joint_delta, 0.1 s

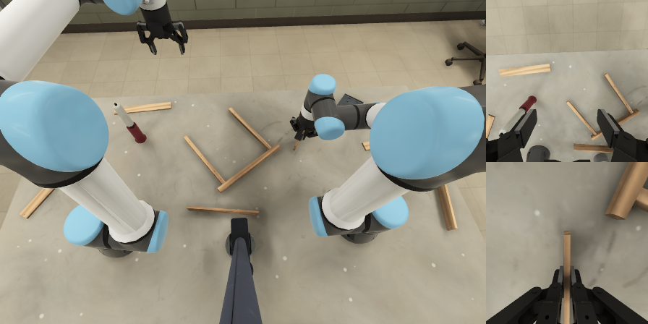R joints 2 1 139 141 90 36, 416 -276 45, 1 0 -100, 56 83 0, 7. L joints 8 9 84 93 90 6, 596 210 326, 1 0 -100, -4 -100 0, 85. Camera -97 -3 844, 45 -2 -89, -5 -100 0

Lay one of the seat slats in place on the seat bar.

R498465477434497491493 L529465530525509434500
